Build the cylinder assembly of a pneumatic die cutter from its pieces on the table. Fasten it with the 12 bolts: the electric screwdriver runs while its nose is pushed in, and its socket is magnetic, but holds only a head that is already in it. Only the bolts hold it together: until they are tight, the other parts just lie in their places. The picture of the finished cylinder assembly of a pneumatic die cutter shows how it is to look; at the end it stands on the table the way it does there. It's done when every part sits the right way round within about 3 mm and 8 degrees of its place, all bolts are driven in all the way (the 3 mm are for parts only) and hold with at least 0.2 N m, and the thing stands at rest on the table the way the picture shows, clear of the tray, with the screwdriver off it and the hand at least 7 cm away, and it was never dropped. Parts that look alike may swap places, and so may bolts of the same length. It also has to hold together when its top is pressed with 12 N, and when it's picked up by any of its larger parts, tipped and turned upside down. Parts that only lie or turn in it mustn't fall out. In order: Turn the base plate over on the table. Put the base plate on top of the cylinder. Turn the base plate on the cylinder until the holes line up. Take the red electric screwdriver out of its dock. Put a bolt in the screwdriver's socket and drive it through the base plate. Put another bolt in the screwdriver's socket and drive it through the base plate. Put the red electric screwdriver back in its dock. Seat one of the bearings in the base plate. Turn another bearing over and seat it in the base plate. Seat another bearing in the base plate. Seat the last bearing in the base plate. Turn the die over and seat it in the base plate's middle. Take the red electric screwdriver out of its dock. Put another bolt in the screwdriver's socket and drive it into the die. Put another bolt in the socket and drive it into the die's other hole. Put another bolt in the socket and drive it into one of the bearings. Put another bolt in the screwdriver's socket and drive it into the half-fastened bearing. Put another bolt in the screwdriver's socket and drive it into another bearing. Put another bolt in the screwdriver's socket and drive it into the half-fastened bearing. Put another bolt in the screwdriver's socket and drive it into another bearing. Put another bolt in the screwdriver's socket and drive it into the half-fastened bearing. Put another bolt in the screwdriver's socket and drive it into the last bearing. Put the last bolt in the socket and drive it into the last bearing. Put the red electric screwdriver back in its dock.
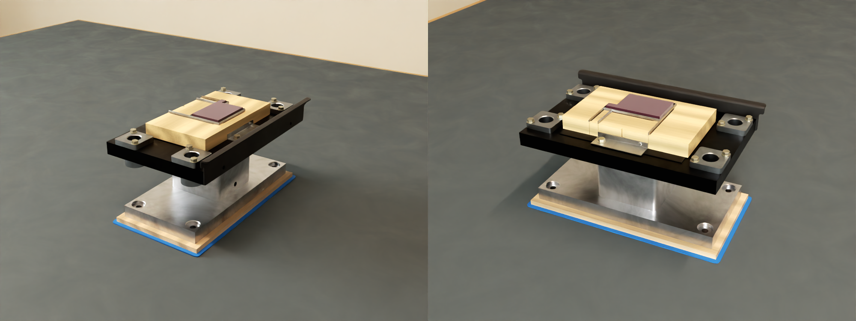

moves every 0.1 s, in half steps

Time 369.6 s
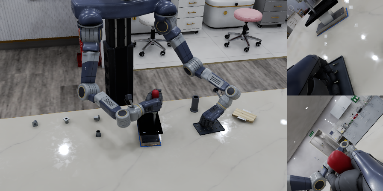C535 R523728592529492595595489470000t535562604i519535571m506536568r491532563l478531560e433741609 L591788597494600496590507543000t518464606i519442608m506456574r490460566l479461559e576734668

L500500500500500500500
L499500501500500500500
Lt500501501
Rl499508487 L497500500
Ri502511486m499508491 Lt500501501
hold
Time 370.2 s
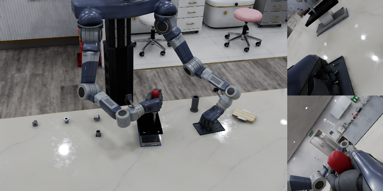C535 R523728592529492595595490470000t535562604i520535571m505536569r491532564l478531560e433741609 L591787597494600497590507543000t517464606i518442608m506456574r490460566l479461559e576734668

Lt500501501
Rl500509487
hold
hold
Rl500509487 Lt501501502
Rm500508490
hold
hold
Lt500501501
Rl501509487
hold
hold
Lt500501500
hold
hold
hold
Ri501512486l500508487
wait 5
Rr499509491
Lt501501501
hold
Rm501508490
hold
hold
Rm500508490
hold
hold
hold
hold
L497504503t500501500
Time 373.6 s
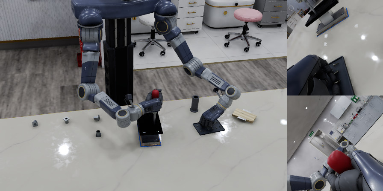C535 R523728592529492595595490470000t535562604i519535571m506536568r491532563l478531560e433741609 L591787597494600496590507543000t518464606i518442608m506456574r490460566l479461559e576734668

L497506506t500499500i500503500
L497506506t500496500i500505500
Rm499508490
L497506503i500504500
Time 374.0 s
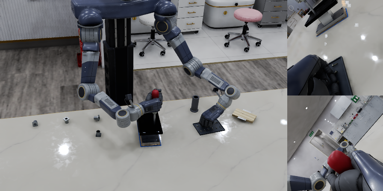C535 R523728592529492595595489470000t535562604i519535571m505536568r491532563l478531560e433741609 L591788597494600496590507543000t517461605i519446607m506456574r490460566l479461559e576734668

Lt500498501i500503501
Lt500502500i500501500
Lt501499499i501502499m500500498r500500498l500500499
Lt501497498i501504498m500500497r500500497l501500497
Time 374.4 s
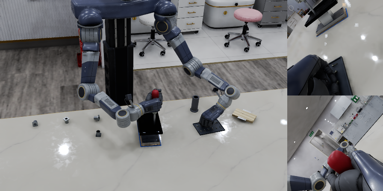C535 R523728592529491595595489470000t535562604i519535571m505536568r491532563l478531560e433741609 L591788597494600496590507543000t517461605i519447607m506456573r490460565l479461559e576734668

R500512500m500508491 Lm500500497
L499504501m500500497r500500497l501500497
L500502503m500500497r500500497
Rl501509487 L500500503m500500497l500500498
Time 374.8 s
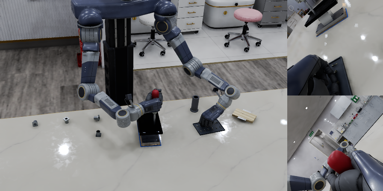C535 R523728592529492595595490470000t535562604i519535571m505536569r491532563l478531560e433741609 L591788598494600497590507543000t518461605i519447607m506456569r490460561l479461555e576734668

L500496503t500496498m500500497r500500497l500500498
L499492501i500504498m500500497l500500498
Ri502511487 L497490500t500498500i500503499m500500497r500499497l500499498
L496488499t501497499
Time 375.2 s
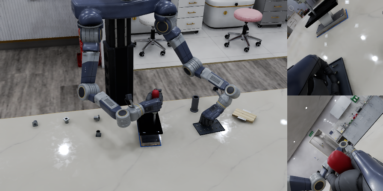C535 R523728592529492595595490470000t535562604i520535571m505536569r491532563l478531560e433742609 L591786598494600497590507543000t517461605i519448607m506456565r490459558l479460553e576735669

L497488500t501496499i501504498m500499498l500499499
L499490499t501495498r499499499l500499499
Lm500499498
Rr498509492 Li501505497r500499499l500499499
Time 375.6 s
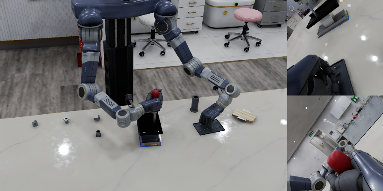C535 R523728592529492595595490470000t535562604i520535571m505536569r491532563l478531560e433741609 L591785598494600497590507543000t518460606i519448608m506455563r490458557l478459552e576735669

Lr500499499
hold
Lr500499499
R499510499 L499492501
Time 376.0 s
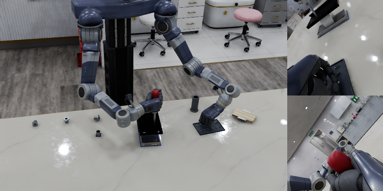C535 R523728592529492595595490470000t535562604i520535571m505536569r490532563l478531560e433741609 L591785598494600497590507543000t518460606i520448608m506455563r490457556l478458551e576735669

R499508499 L497482500501498501500
R499502499r499509492 L487472499504488507500
R497496497 L475466497507478513500
R496486499l500508488 L459472498511464520500
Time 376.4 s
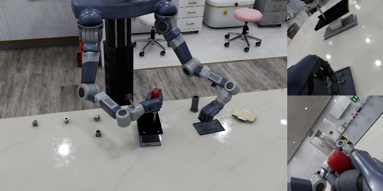C535 R523727591529491595595490470000t535562604i520535571m505536569r490532564l478531560e433741609 L587779597487599499584511554000t518460606i520448608m506455563r490457556l478458551e575736670

R497478500m501508490 L445478498514452525500
R503468489507504501500 L435484500517446528500
R510464476511508503500r500509491 L429484503517442531500
R521470456518512501500 L431486501517440531500
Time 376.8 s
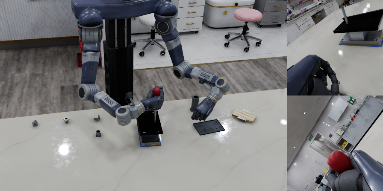C535 R525720587533484593594494466000t535562604i520535571m506536568r491532563l478531561e433741608 L572775597465594502551517584000t518460606i520448608m506455563r490457556l478458551e562743675

R531480438525516503500i501511486m500508490 L434488498517442531500
R536486425531518506500 L434490496518442533500
R538486419534520506500 L432490494518442533500
R541484419535522507500e520482472 L441488491520446534500t501495498
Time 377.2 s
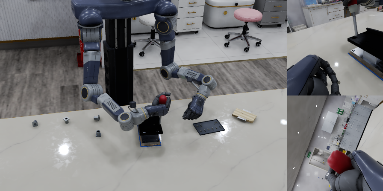C535 R534716569546464581588507453000t535562604i519535571m506536568r491532563l478531561e438738602 L557772596444583494506511599000t518460606i520448608m506455563r490457556l478458551e544749682

R545482421535524507500 L455486486523450537500
R548482421535524507500 L472488474527454541500
R548482421535522507500 L485492465528456545500
R545482424535522507500 L490492459530458547500
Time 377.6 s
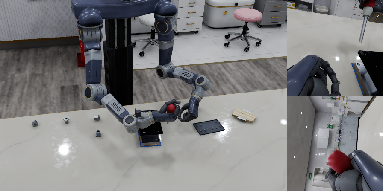C535 R545712551559447561579525444000t535562604i519535571m506536568r491532563l478531561e444734597 L551769589424564487472487595000t518460606i520448608m506455563r490457556l478458551e538749683

R543484429533522507500 L492492458530460547500
R537488435530520507500i502511486e523478480 L490490459530460547500
R533488439528518506500 L490490462530460547500
R524490453523514506500 L490492465527462544500
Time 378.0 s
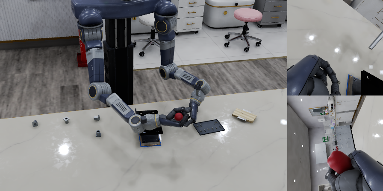C535 R553710536568438539570540441000t535562604i520535571m506536568r491532563l478531561e449729593 L549766579412539474457454578000t518460606i520448608m506455563r490457556l478458551e542749680

R517492469514510503500m499508491l501508487 L492492466524466538500
R507494484507506501500r499509492 L493494476517474528500
L496498487510484518500
R499496501 L500498494506492508500
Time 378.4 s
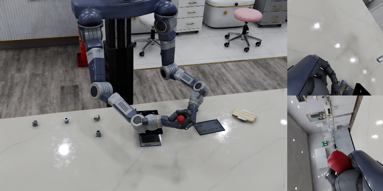C535 R554709532570437534568544441000t535562604i520535571m505536568r491532564l478531560e451728592 L548765574411525463456437564000t518460606i520448608m506455563r490457556l478458551e544748679

Rm500508491
L499498501
L497498503500500500500
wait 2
Lt502494497i501506496
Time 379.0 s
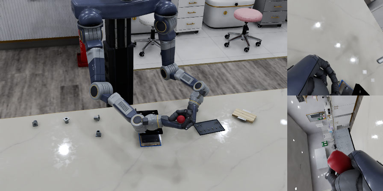C535 R555709532570437534568544441000t535562604i520535571m505536568r491532564l478531560e452728592 L548765574411525462456437563000t518460606i520448608m506455563r490457556l478458551e544748679

Lt502489494i501511493m500501501r500500501l500500501
Lt503484490i503515489
Rr499509491 L499500501
Lt503484489i503516488m500499499r499500499l500500499
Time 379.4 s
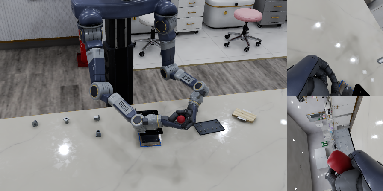C535 R555709532570437534568544441000t535562604i520535571m505536568r491532563l478531560e452728592 L548765574411525462455437563000t518460606i519448608m507456564r490457557l478458552e544748679

hold
Li504515489
Rm501508491
hold
Lr500499500
hold
hold
Rm500508491
hold
hold
hold
hold
Rl500508487
Rm499508491
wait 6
Rl501508487
Rm500509492
hold
hold
hold
Rm501507490
hold
R499498504500500503500 L499498501
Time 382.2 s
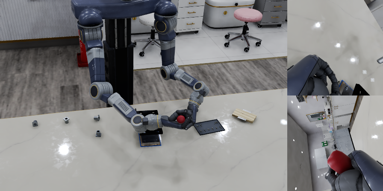C535 R555709532570437534568544441000t535562604i520535571m506536569r491532563l478531560e452728592 L548765574411525463455437563000t518460606i519448608m507455563r490457556l478458551e544748679

R500504508500502503500 L500496500500498497500
R503510511500504506500 L500492497500494494500
R507520518500506511500 L499490493500492492500
R508526525499510513500m500507490 L497488492500488489500
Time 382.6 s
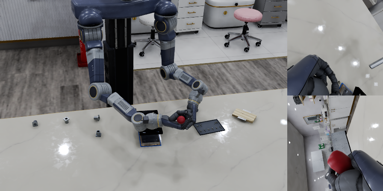C535 R556713535575441531563548439000t535562604i520535571m506536569r491532563l478531560e450730594 L548764572414530458449439561000t518460606i519448608m507455563r490457556l478458551e543748679

R510534535500512514500 L499486490500488486500
R508534537500512514500 L499486493501488487500
R506528531500508511500m500507490e483516517 L499488496500492492500
R503518523499504507500 L497492497500494494500
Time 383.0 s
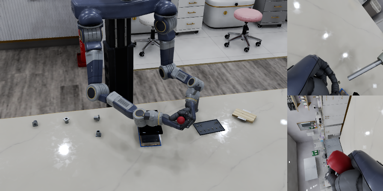C535 R558721541581448525554553434000t535562604i520535571m506536569r491532563l478531560e446736600 L548762570420536452440443556000t518460606i519448608m507455563r490457556l478458551e542749680

R504510513
R503506506m500508490l501509487
L500498503t502483489
hold
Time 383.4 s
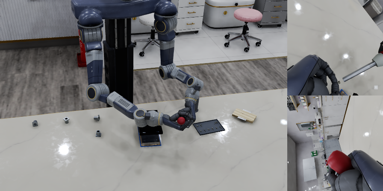C535 R559722542582448525553552434000t535562604i520535571m506536568r491532563l478531560e446736601 L548762570421537452439443556000t518460606i519448608m507455563r490457556l478458551e542749680

hold
hold
hold
hold
hold
Rr499509492
hold
hold
hold
hold
Rl500508488
hold
Rm499508491
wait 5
Rm500508490
hold
hold
hold
hold
Rl501509488
Ri501512486m501508490
hold
hold
hold
Rl501508487
hold
hold
Rm500508491r499509491 L499498499
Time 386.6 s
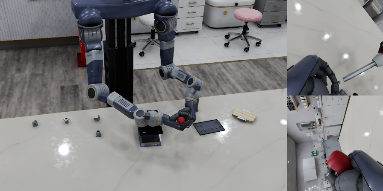C535 R559722542582448525554552434000t535562604i519535571m506536568r491532564l478531561e446736601 L548762570421537452439443556000t518459606i519448608m507455563r490457556l478458551e542749680

L497496494
L496494493
L496492493
L496492496
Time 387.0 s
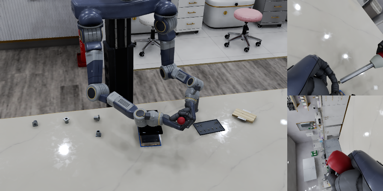C535 R559722542582448525554552434000t535562604i519535571m506536568r491532563l478531561e446736601 L548761568421537452440443556000t518459606i519448608m507455563r490457556l478458551e543749679

Ri502511486l500508487 L497494497
hold
Rm499508491
L499498501
hold
hold
hold
hold
Rm500508490
hold
hold
hold
hold
Rm501508490l501509487
hold
hold
hold
hold
hold
hold
Rm500508491
hold
hold
hold
hold
hold
Rm499508491
Lt502483488
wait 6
Rm500508490r500510492l500508488
hold
hold
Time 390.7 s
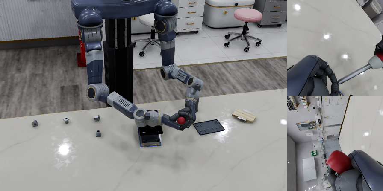C535 R559722542582448525554553434000t535562604i520535571m506536568r491532563l478531560e446736601 L548760567421537452440443556000t518459606i519448608m507455563r490457556l478458551e544748678

hold
Rm501508491
hold
Rr499509491
hold
hold
Rm500508491
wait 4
Rr499509491
Rm499508491l501508487 Lt502488492i503511493
Lt501496498i501503498
Lt500501500i500499500
Lt500503500i500498500
Lt500504500i499496500
